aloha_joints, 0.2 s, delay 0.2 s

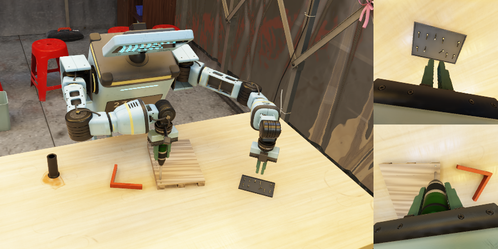R joints 120 14 -83 100 91 -96 85, 455 -2 154, 0 0 -100, 1 -100 0, 38. L joints 111 46 -77 70 81 -94 -19, 616 378 101, 0 0 -100, 67 74 0, 10. Torso joints 358. Base. Camera 1657 -544 1150, -74 40 -54, 42 90 9
[1.933, 0.805, -1.337, 1.229, 1.419, -1.634, -0.324, 0.09, 2.089, 0.249, -1.456, 1.743, 1.580, -1.679, 1.488, 0.34, 0.358, 0.000, 0.000, 0.000]

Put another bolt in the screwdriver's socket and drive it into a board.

[1.933, 0.803, -1.337, 1.226, 1.419, -1.634, -0.325, 0.09, 2.084, 0.249, -1.462, 1.747, 1.571, -1.674, 1.491, 0.00, 0.358, 0.000, 0.000, 0.000]
